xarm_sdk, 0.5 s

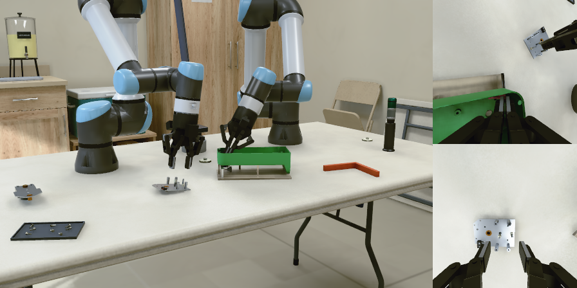R 415 -269 84, 1 -16 -99, -5 99 -16, 48. L 378 -74 84, -2 -50 -86, -51 -74 44, 1. Camera 1699 -909 452, -84 50 -21, 51 86 0
right.set_servo_cartesian([415.1, -269.3, 84.0, -170.9, 0.1, -177.0])
right.set_gripper_position(476)
left.set_servo_cartesian([378.4, -74.0, 84.2, 153.0, -14.1, -27.7])
left.set_gripper_position(12)

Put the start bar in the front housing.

right.set_servo_cartesian([415.1, -269.3, 84.1, -170.9, 0.1, -177.0])
left.set_servo_cartesian([374.5, -71.6, 84.4, 152.5, -13.8, -27.6])
left.set_gripper_position(0)
